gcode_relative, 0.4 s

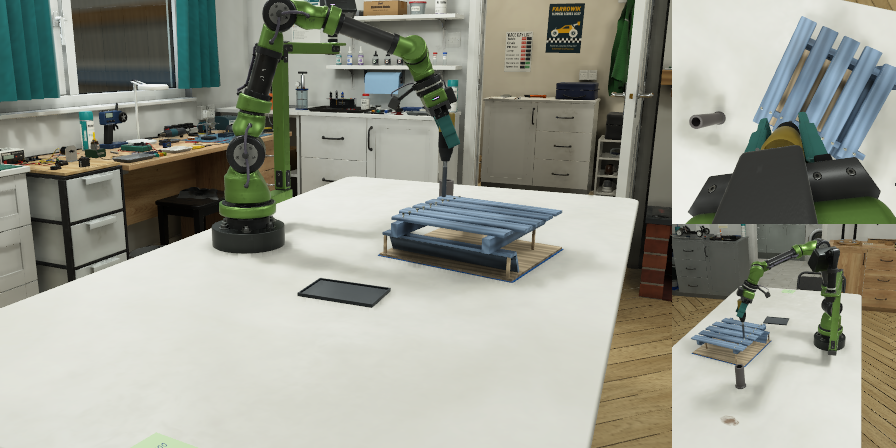R 412 233 239, 38 17 -91, 41 -91 1, 41. Camera 847 -1303 430, -42 88 -24, 90 43 0

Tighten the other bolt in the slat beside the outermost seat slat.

G91 G1 X-2.1 Y-1.1 Z-4.1 A0.0 B0.0 C0.0 S20.0
